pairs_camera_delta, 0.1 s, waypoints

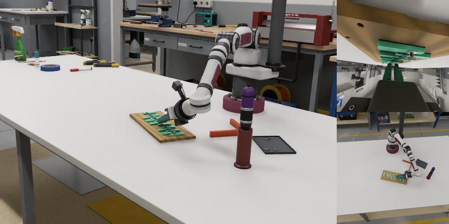R -19 26 1422, -46 22 86, -86 12 -49, 6. Camera 1213, 2 -96 -27

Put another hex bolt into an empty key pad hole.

position x=+0 y=+2 z=+1 rotation rx=-0.5 ry=+0.2 rz=-0.4 grip=-1
